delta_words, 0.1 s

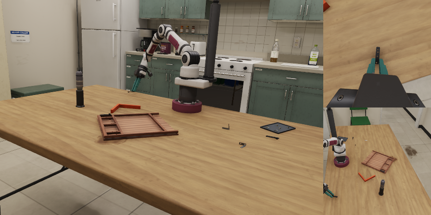R -171 371 1792, -32 88 -34, -57 12 82, 11. Camera 406, 1 26 96, 100 -5 0

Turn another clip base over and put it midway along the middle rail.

R left 13 up 24 near 37 tipnear 9 cw 10 tipright 9 close 6
